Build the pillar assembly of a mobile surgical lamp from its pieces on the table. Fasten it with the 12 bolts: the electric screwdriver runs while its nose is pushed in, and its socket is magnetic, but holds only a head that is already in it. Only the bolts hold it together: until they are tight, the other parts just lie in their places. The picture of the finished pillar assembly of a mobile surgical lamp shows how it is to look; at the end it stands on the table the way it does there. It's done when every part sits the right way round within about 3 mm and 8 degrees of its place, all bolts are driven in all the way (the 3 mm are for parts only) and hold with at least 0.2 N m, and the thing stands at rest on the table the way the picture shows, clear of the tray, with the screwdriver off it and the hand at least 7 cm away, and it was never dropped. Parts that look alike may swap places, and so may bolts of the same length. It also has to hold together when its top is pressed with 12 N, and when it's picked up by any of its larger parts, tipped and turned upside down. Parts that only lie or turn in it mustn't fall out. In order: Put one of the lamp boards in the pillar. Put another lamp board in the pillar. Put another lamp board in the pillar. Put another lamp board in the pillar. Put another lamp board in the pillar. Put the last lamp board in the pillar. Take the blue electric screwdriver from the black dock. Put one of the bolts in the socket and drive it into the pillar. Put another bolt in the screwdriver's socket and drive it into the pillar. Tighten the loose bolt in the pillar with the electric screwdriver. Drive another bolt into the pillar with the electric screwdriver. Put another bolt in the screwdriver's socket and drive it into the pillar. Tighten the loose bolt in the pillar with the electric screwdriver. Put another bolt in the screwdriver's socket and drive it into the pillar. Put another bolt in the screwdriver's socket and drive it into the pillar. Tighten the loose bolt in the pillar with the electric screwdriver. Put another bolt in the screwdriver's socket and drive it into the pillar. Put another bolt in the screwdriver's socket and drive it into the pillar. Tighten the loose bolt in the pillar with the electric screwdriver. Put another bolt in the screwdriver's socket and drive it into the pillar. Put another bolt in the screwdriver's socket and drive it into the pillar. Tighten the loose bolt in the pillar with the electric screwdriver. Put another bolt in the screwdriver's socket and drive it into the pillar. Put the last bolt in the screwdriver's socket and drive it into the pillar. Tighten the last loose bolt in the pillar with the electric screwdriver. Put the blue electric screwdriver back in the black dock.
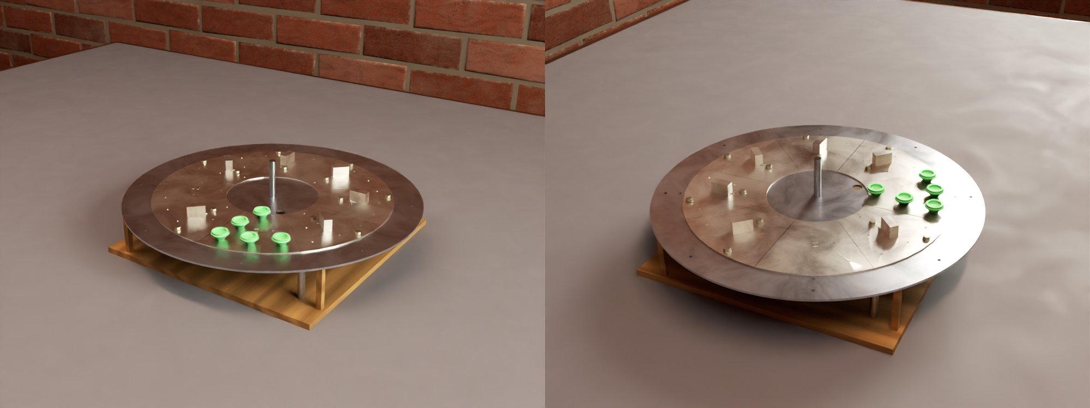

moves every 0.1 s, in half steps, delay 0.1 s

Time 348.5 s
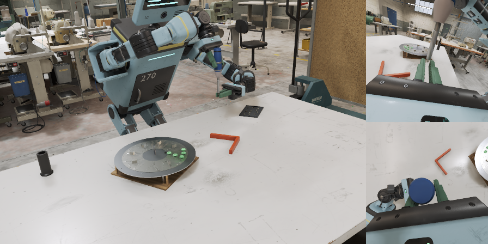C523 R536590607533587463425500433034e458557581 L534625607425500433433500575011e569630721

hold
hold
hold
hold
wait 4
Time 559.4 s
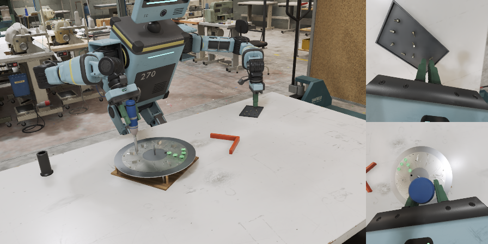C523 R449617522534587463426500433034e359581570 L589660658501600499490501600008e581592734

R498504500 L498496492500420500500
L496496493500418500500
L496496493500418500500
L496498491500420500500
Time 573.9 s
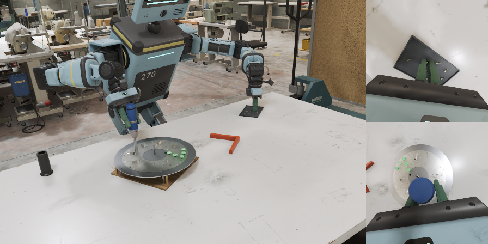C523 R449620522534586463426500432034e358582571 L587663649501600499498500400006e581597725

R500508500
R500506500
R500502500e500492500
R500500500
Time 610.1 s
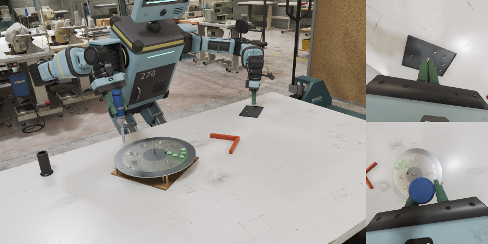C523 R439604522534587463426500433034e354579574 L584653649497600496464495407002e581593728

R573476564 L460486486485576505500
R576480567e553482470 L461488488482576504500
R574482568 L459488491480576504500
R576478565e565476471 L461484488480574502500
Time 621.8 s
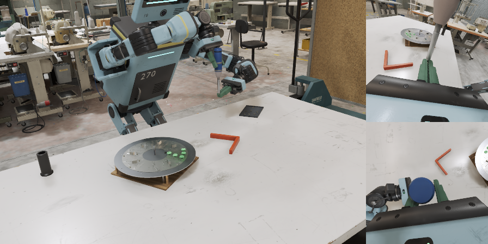C523 R536591607533587463426500433034e457555581 L535625608428527436433501575002e574618720

R499500504
R497500503
R496502501
R498502498
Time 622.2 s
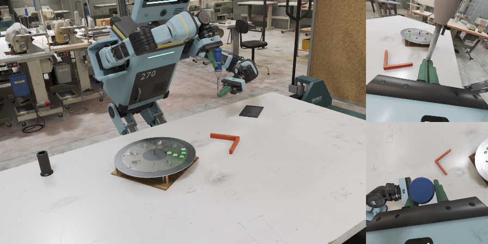C523 R536591607534586462426500433034e457555581 L535625608428527436434501575002e574618720

hold
R502500500
hold
hold
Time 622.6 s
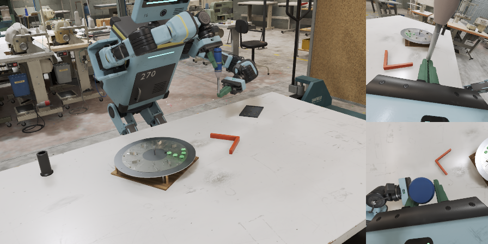C523 R536591607534586463426500433034e457555581 L535625608428527436434501575002e574618720

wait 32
R498504500
R500506500
R500508500
R500510500 L500496498498500502500
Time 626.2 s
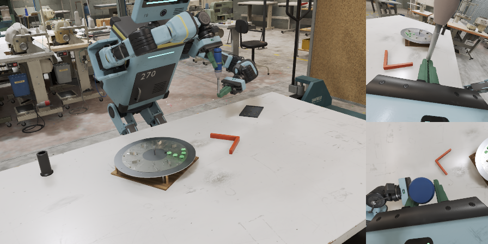C523 R536591607534586463426500433034e457555581 L535625608428527436434501575002e574618720

L500496498495500505500
L500494498492498510500
L500494498488498513500
L498494498485500516500
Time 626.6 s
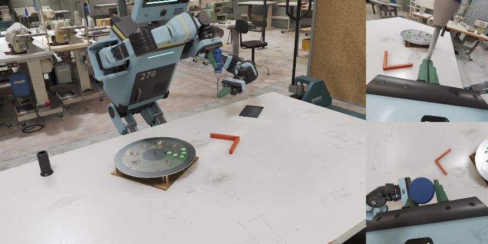C523 R536592607534586462426500433034e457555581 L535626608428523435433500574002e573620720

L498496498483500518500
L500496498483500518500
L500496498485500516500
L498496498490500512500
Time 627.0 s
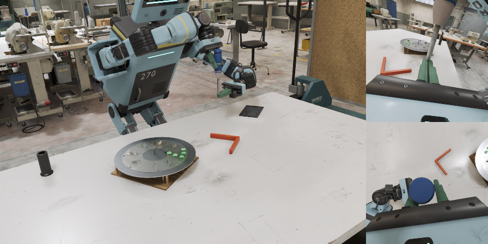C523 R536592607534586462426500433034e457555581 L535625607426507433433501575002e569627721

hold
R500500502 L500496500
R500496502
R500492502 L500496498498498500500
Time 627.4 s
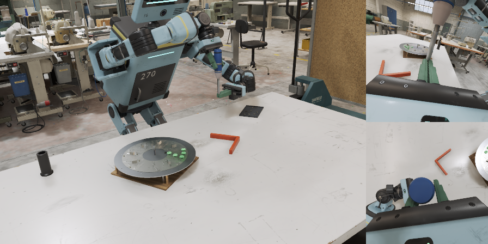C523 R536592607534586462426500433034e457555581 L535625607425501434434500575002e567630720

R500494502 L500498498
hold
L500502500
hold
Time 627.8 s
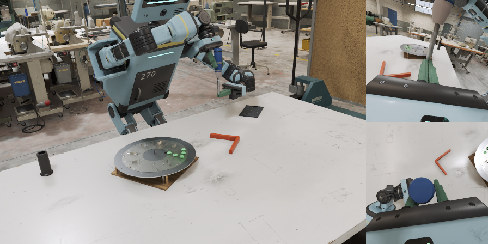C523 R536591607533586462426500433034e457555581 L535624607426500433433501574001e567630720

hold
hold
hold
hold
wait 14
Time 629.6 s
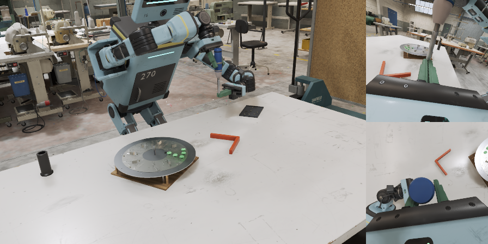C523 R536591607533586462426500433034e457555581 L535625607426500433433501574001e566631720

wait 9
L500500500500500500514
L500500500500500500510
hold
hold
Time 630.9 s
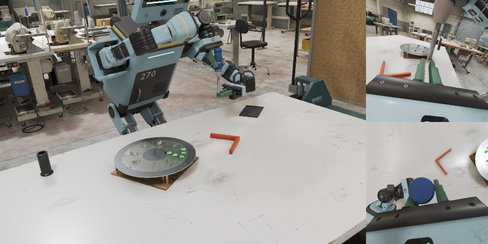C523 R536591607534587463426500433034e457555581 L535625607426500433433501574011e566631720

hold
hold
hold
hold
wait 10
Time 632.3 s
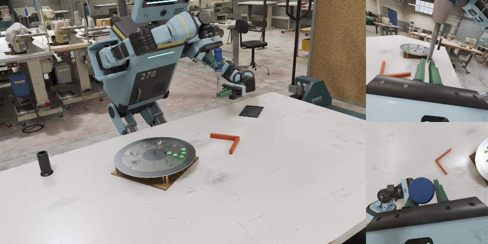C523 R536591607534587463426500433034e457555581 L535625607426500433433501574011e566631720

hold
hold
hold
hold
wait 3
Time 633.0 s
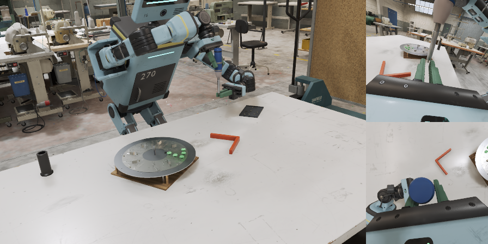C523 R536591607534587463426500433034e457555581 L535625607426500433433501574011e566631720

hold
hold
hold
hold
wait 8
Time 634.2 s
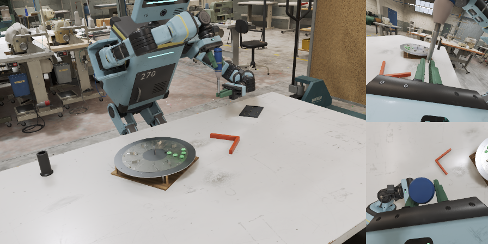C523 R536591607534587463426500433034e457555581 L535625607426500433433501574011e566631720

hold
hold
hold
hold
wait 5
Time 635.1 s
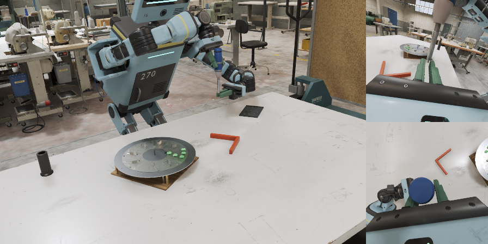C523 R536591607534587463426500433034e457555581 L535625607426500433433501574011e566631720

hold
hold
hold
hold
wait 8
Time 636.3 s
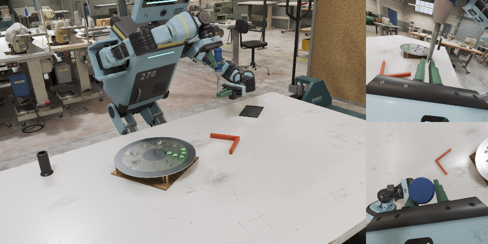C523 R536591607534587463426500433034e457555581 L535625607426500433433501574011e566631720

hold
hold
hold
hold
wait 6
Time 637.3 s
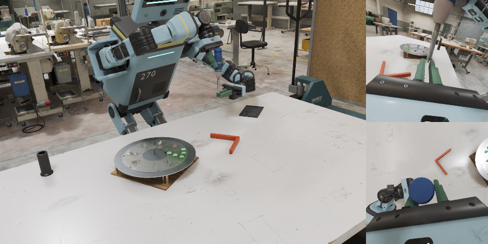C523 R536591607534587463426500433034e457555581 L535625607426500433433501574011e566631720

hold
hold
hold
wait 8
R500492500 L505502505502500500500
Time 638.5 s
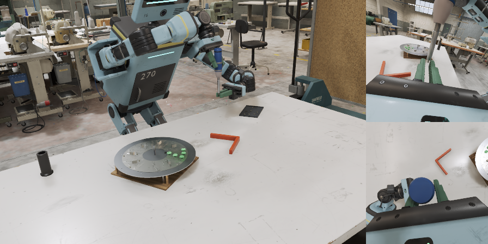C523 R536591607534587463426500433034e457555581 L535625607426500433433501574011e566631720

R500484500 L513506512
R491480496 L524516523515500501500
R479484488 L532526536533498501500
R459494470 L534534542554496503500
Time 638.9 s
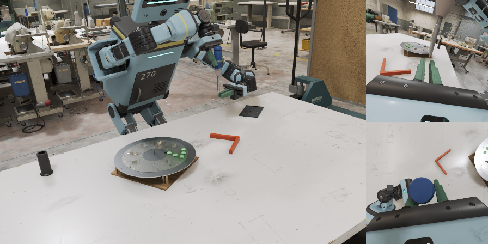C523 R536588606533587463426500433034e457554581 L538627610426503433433497574011e568629723

R439506456 L534544544570490503500
R424512445 L537544545578484501500
R417510440 L541542548578478499503
R417508440 L544540550575472498500
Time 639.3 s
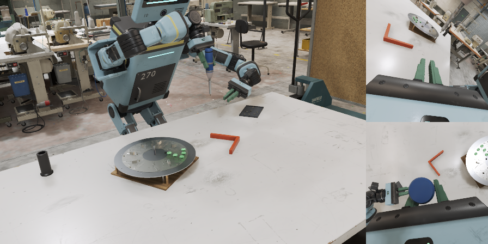C523 R524589598534586463426500433034e445555572 L546635619430534437428463559011e575615731

R417510440e405512459 L547538553575468498496
R417512440 L551534556574462494500e517438513
R415514441 L552528558570456491500
R416514443 L556520561565452488500
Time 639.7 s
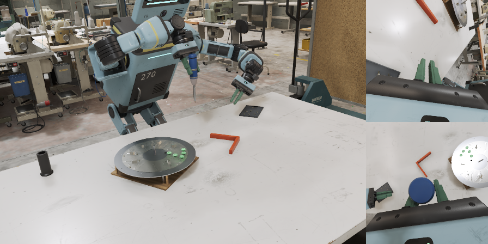C523 R506592584534587463426500433034e424559562 L556644631446568451418444512010e579602735

R418514442 L560520567563448486500
R417510440 L562514568560444483500
R415512439 L564510568555442478503
R417512438e392524509 L562510566550442475500
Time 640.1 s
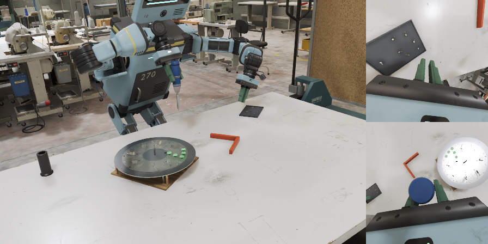C523 R487595572534587463426500433034e401565558 L569648645470591472420460456010e580593738

R419512440 L560514567543444474497e500480502
R419510440 L549522557534454476500
R420510442 L538530541522468481500
R418514442 L518542525512482489500
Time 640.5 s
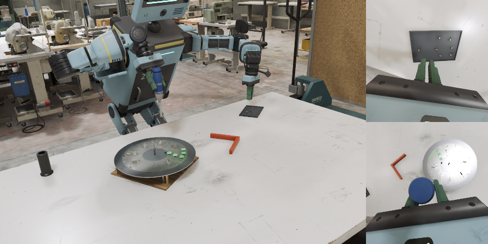C523 R469598558534586463426500433034e378570562 L582651658495600494441493419009e581589738

R419512446 L506542509505492495500
R426518451 L500534502
R435524455 L500522500
R452534468 L500512500
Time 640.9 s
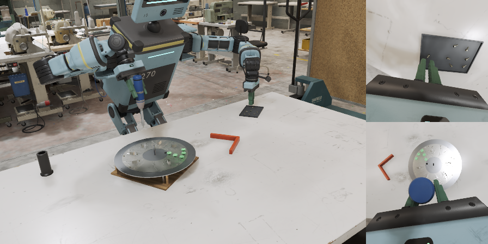C523 R452601546534587463426500433034e360576570 L584659662501600500448500414009e580591738

R471542480
R488544490
R497542497
R500530500
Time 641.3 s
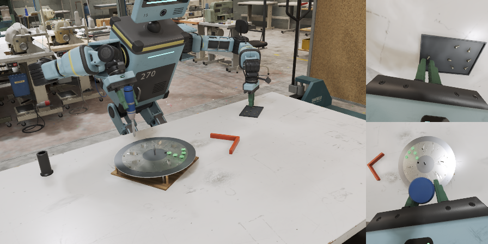C523 R445610541534587463426500433034e352579575 L584661662501600500448500414009e580592738

R500518500
R500508502
hold
hold
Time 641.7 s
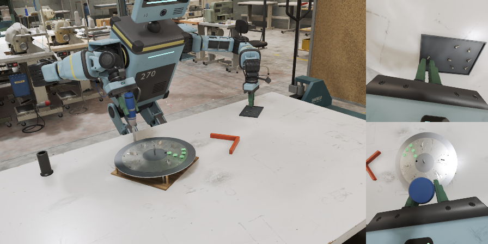C523 R445616541534587463426500433034e352580576 L584661662501600500448500415009e580592738

hold
hold
hold
hold
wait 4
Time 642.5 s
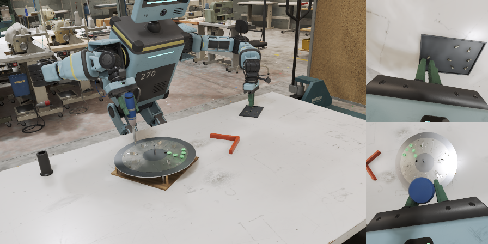C523 R445616541534587463426500433034e352580576 L584661662501600500448500415009e580592738

hold
hold
hold
hold
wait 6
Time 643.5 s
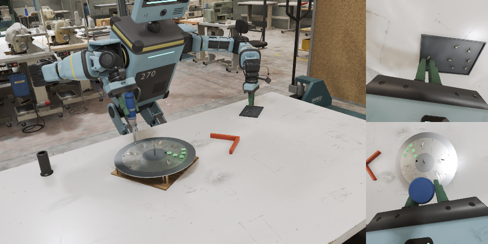C523 R445616541534587463426500433034e352580576 L584661662501600500448500415009e580592738

hold
hold
hold
hold
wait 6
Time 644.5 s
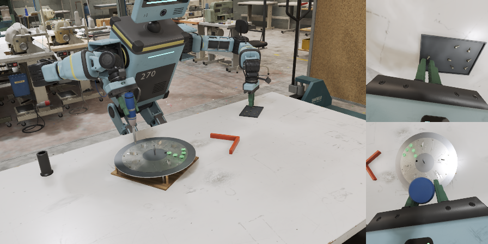C523 R445616541534587463426500433034e352580576 L584661662501600500448500415009e580592738

hold
hold
hold
hold
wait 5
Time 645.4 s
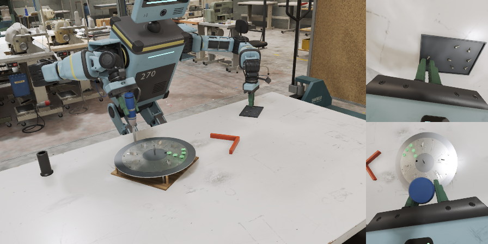C523 R445616541534587463426500433034e352580576 L584661662501600500448500415009e580592738

hold
hold
hold
hold
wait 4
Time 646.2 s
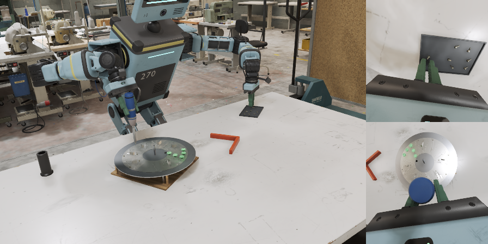C523 R445616541534587463426500433034e352580576 L584661662501600500448500415009e580592738

hold
hold
hold
hold
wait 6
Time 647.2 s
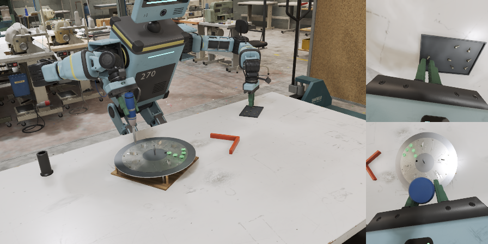C523 R445616541534587463426500433034e352580576 L584661662501600500448500415009e580592738

R498500500 L500502500
R498504500 L500506498
R500506500 L502510498
R500506500 L502508500
R500506500 L502506500
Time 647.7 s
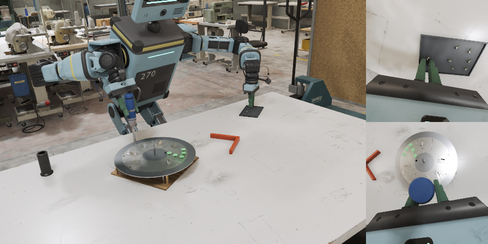C523 R445617541534587463426500433034e351580576 L584662661500600500448500414009e580593737

R498504500 L500506500
R498502500 L500506500
R500502502
R500500502 L500500500
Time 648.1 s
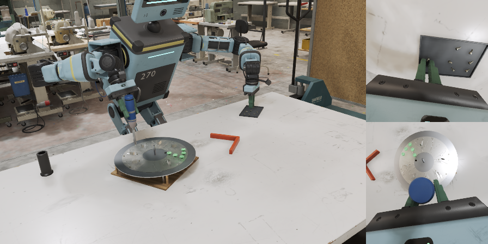C523 R445618541534587463426500433034e351581576 L585663661500600500448500415009e580593737

hold
hold
hold
hold
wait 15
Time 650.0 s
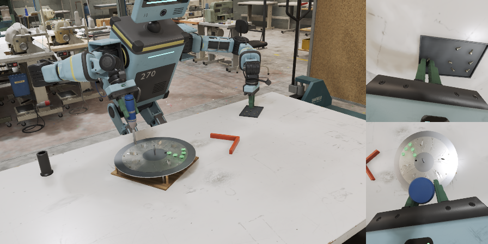C523 R445618541534586463426500433034e351581576 L585663661500600500448500415009e580593737

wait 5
L500500500500500500503
R500498500 L500500500500500500503
R500496500 L500500500500500500495
R500494502
R501496504
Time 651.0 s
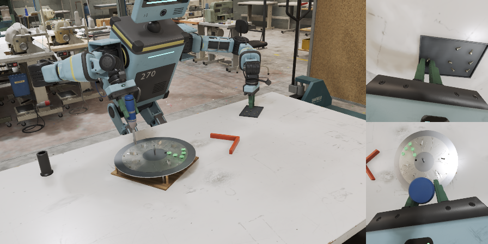C523 R445618541533587463426500433034e351581576 L585663661500600500448500415010e580593737

hold
R498500500 L502500500
R496498499 L504502499
R495498497
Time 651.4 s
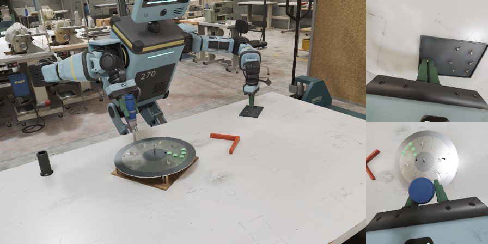C523 R445618541534587463426500433034e351581576 L585663661501600500448500415004e580593737

R499498496 L504502499
hold
R504498499 L505502497
R504498499
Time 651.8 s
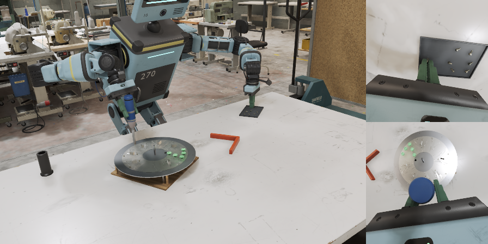C523 R444618541534587463426500433034e351581576 L585663661500600500448500415004e580593737

R504498499
R502498502 L502500500498500500495
R503498503
R501498504
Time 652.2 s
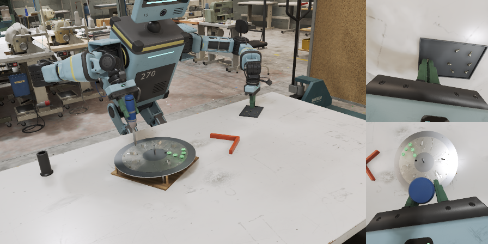C523 R445618540534587463426500433034e351581576 L586663661500600500448500415003e580593737

R499498504
R497498503
R497498503
R496498501
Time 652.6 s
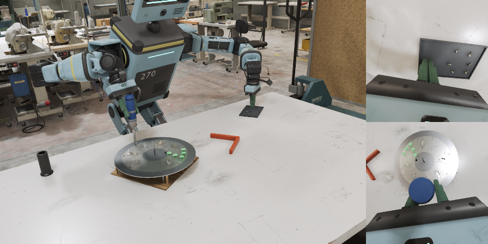C523 R445618541534587463426500433034e351581576 L586663661500600499448499415002e580593737

hold
R497498497
R499498496
R502498498
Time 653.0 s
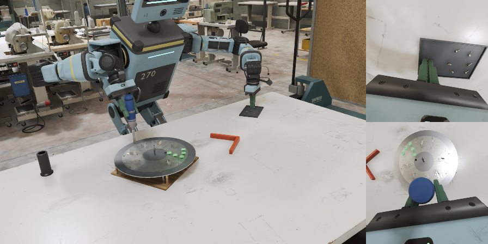C523 R444618541534587463426500433034e351581576 L586663661500600499448499415002e580593737

R504498499
R504498499
hold
R502498502
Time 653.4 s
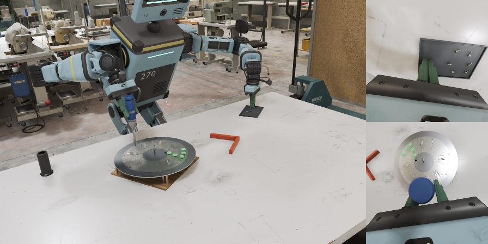C523 R445618540534587463426500433034e351581576 L586663661500600499448499415002e580593737

R501498504
R499500506
hold
R497500505
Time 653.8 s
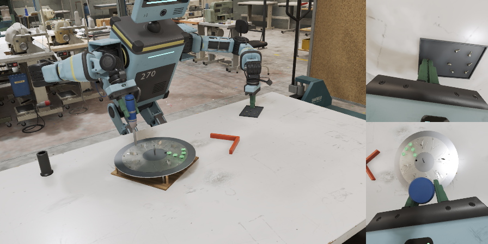C523 R445618541534586463426500433034e351581576 L586663661500600499448499415002e580593737

R498500500
R497500497
hold
hold
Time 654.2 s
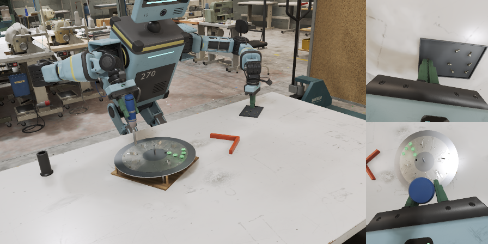C523 R445618541534587463426501433034e351581576 L586663661500600499448499415002e580593737

hold
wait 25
R502496500
hold
R504498501
